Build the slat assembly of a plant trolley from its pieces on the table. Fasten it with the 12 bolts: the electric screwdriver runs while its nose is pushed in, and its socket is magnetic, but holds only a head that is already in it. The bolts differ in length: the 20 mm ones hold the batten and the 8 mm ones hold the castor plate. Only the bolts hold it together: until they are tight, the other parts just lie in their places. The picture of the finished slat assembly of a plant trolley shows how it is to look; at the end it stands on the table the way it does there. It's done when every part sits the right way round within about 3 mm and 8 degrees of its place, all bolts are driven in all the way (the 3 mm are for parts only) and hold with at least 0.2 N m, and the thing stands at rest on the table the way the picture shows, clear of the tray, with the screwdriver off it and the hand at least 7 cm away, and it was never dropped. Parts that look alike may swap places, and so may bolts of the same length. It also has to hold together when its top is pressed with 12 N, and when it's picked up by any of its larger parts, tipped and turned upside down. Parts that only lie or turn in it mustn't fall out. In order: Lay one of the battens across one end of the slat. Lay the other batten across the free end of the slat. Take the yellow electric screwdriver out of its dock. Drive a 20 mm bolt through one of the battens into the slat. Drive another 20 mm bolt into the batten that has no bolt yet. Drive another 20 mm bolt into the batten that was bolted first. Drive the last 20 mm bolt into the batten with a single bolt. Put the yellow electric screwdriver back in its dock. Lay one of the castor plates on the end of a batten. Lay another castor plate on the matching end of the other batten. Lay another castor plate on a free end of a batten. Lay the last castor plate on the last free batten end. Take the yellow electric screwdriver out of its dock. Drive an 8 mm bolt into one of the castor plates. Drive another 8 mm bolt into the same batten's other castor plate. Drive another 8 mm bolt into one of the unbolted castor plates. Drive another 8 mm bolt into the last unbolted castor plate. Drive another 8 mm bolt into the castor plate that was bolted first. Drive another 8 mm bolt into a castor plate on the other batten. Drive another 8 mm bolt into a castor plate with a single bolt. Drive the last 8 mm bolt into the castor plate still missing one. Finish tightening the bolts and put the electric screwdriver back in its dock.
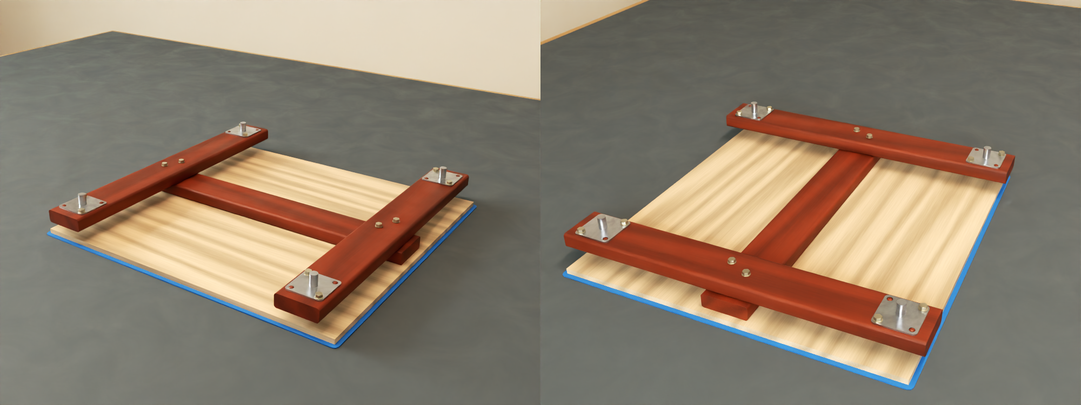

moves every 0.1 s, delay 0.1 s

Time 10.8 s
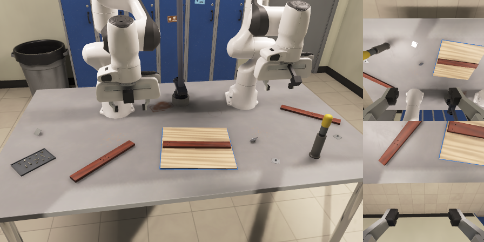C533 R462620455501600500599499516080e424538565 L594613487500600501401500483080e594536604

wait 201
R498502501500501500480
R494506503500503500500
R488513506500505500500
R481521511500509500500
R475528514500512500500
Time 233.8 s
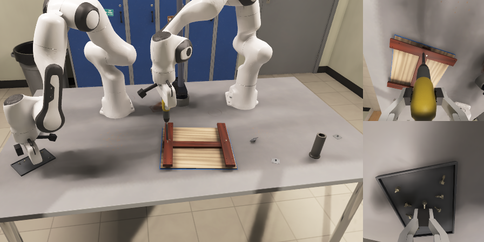C533 R350699479500600499563499423000e400559529 L488645506504600501466500594034e560548589

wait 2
L500500500
L500502500e497501502
L500504500
L500504500
L500503499
L500503500
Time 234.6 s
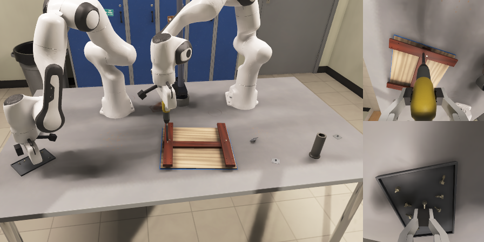C533 R350699479500600499563499423000e400559529 L488647506504600501466500594034e559548589

L500503500
hold
hold
hold
hold
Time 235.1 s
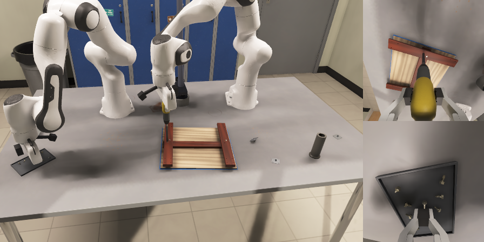C533 R350699479500600499563499423000e400559529 L488648506504600502466500594034e559549589

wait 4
L500500499
L501500498
hold
hold
hold
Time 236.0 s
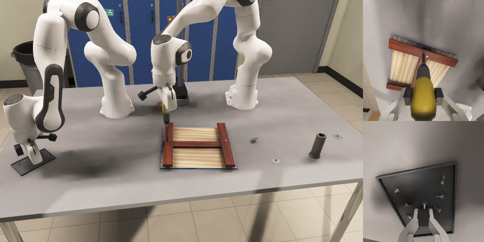C533 R350699479500600499563499423000e400559529 L489648506504600502466500594034e559549589

L500501500500500500500
L500502501
hold
hold
hold
hold
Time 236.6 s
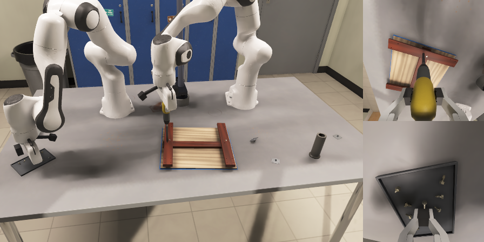C533 R350699479500600499563499423000e400559529 L489648506504600502466499594034e559549589

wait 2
R500502500 L500502501
R500500500 L500503501
R500498500 L500504501
R500496500499500500514 L501504501
R501493500499500500510 L501505501
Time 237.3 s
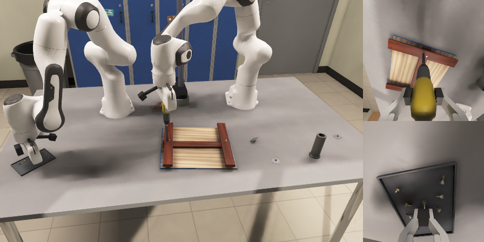C533 R350698479500600499564499423000e400558529 L489648506504600502466500594034e559549589

R501490501500499500500
R502489501 L500505501
R501490501
R502494501
L501505501
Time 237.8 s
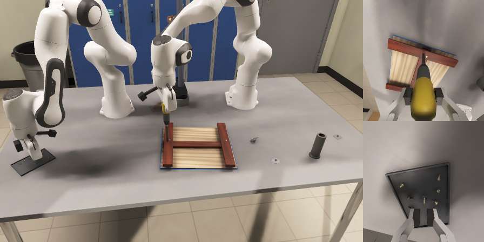C533 R351694480500600499564499423010e402555532 L489648506504600502466500594034e559549589

hold
hold
hold
L500505501
hold
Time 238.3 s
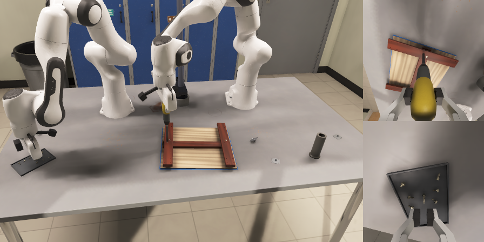C533 R351694480500600499564499423010e402555532 L489649506504600502466500594034e559549589

hold
hold
L501505501
hold
hold
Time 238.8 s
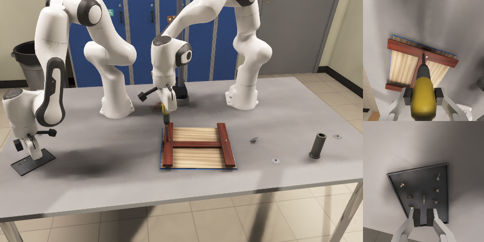C533 R351694480500600499564499423010e402555532 L489649506504600502466500594034e558549589

hold
hold
hold
hold
hold
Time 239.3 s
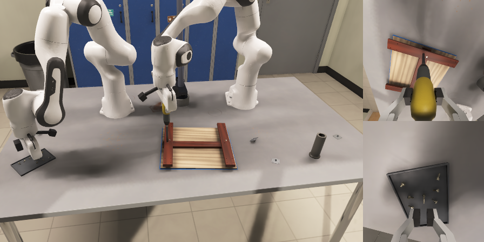C533 R351694480500600499564499423010e402555532 L489649506504600502466500594034e558549589

hold
hold
hold
hold
hold
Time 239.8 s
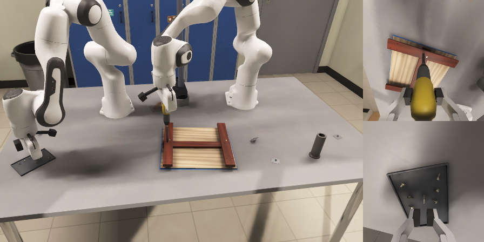C533 R351694480500600499564499423010e402555532 L489649506504600501466500594034e558549589

hold
hold
hold
hold
hold
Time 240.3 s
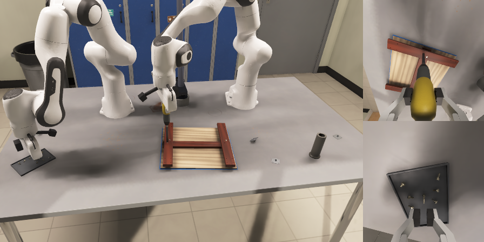C533 R351694480500600499564499423010e402555532 L489649506504600501466500594034e558549589

hold
hold
hold
hold
hold
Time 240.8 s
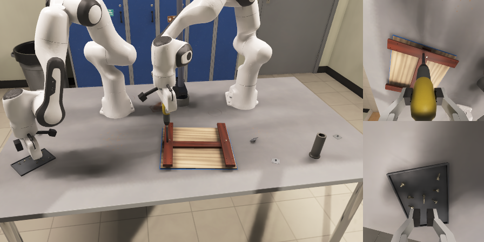C533 R351694480500600499564499423010e402555532 L489649506504600501466500594034e558549589

hold
hold
hold
hold
hold
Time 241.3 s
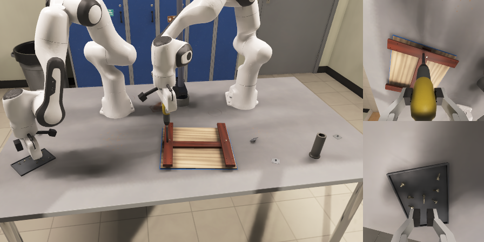C533 R351694480500600499564499423010e402555532 L489649506504600501466500594034e558549589

hold
hold
hold
hold
hold
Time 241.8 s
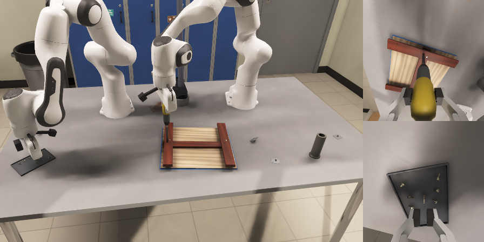C533 R351694480500600499564499423010e402555532 L489649506504600501466500594034e558549589

hold
hold
hold
hold
hold
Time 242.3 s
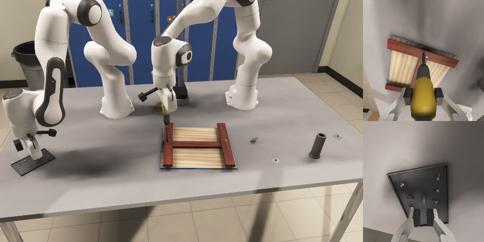C533 R351694480500600499564499423010e402555532 L489649506504600501466500594034e558549589

hold
hold
hold
hold
hold
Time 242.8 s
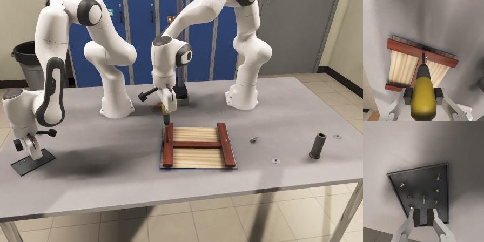C533 R351694480500600499564499423010e402555532 L489649506504600501466500594034e558549589

hold
hold
hold
hold
hold
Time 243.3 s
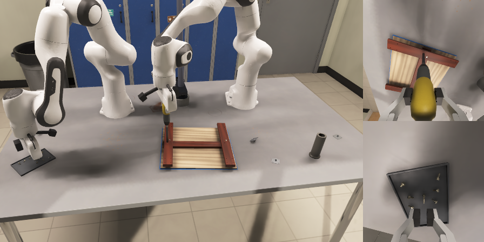C533 R351694480500600499564499423010e402555532 L489649506504600501466500594034e558549589

hold
hold
hold
hold
hold
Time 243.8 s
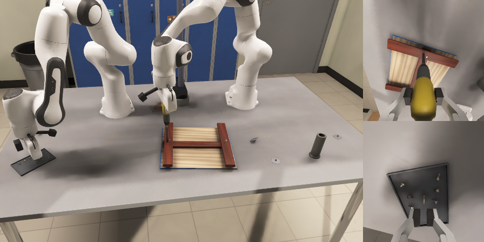C533 R351694480500600499564499423010e402555532 L489649506504600501466500594034e558549589

hold
hold
hold
hold
hold
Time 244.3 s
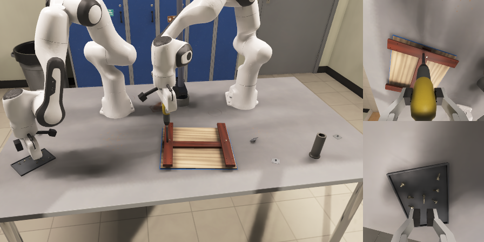C533 R351694480500600499564499423010e402555532 L489649506504600501466500594034e558549589

hold
hold
hold
hold
hold
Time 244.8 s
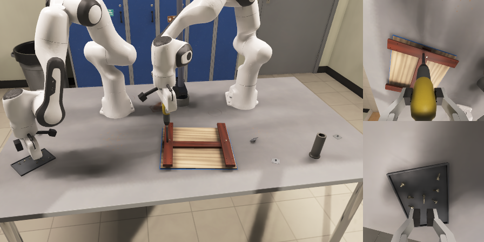C533 R351694480500600499564499423010e402555532 L489649506504600501466500594034e558549589

hold
hold
hold
hold
hold
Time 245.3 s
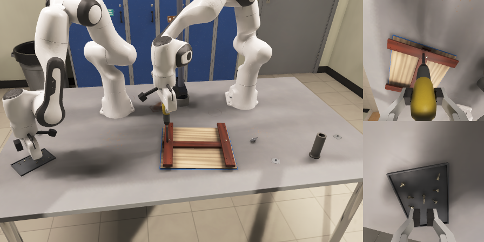C533 R351694480500600499564499423010e402555532 L489649506504600501466500594034e558549589

hold
hold
hold
hold
hold
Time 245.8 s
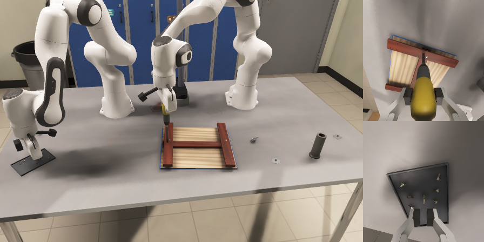C533 R351694480500600499564499423010e402555532 L489649506504600501466500594034e558549589

hold
hold
hold
hold
hold
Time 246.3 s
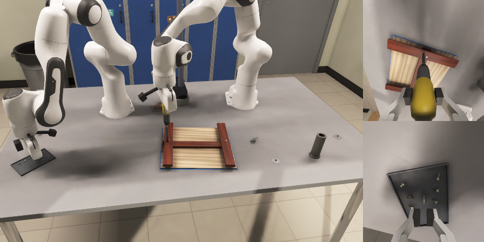C533 R351694480500600499564499423010e402555532 L489649506504600501466500594034e558549589

hold
hold
R500503500
R500506500500501500500 L500504501
R500509501
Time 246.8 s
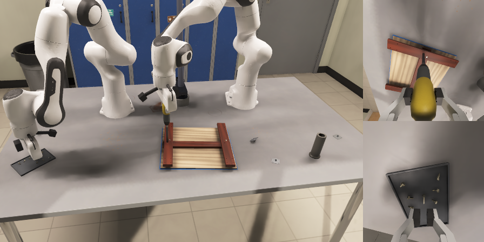C533 R351695480500600499564499423010e402556532 L489649506504600501466500594034e558549589

R500509500500501500500
R500509500
R500507500
R499504500
R500503500
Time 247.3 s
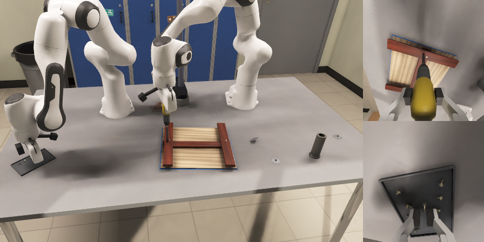C533 R351699480500600499563499423010e401558529 L489649506504600501466500594034e558549589

R500503500 L500504501
R501503500
hold
R500501500
R500501500 L501504501
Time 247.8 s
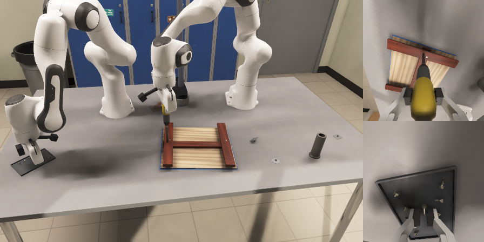C533 R351700480500600499563499422010e400559529 L489650506504600501466500594034e558549589

R500501500
L500504500
hold
R500500500500500500490
hold
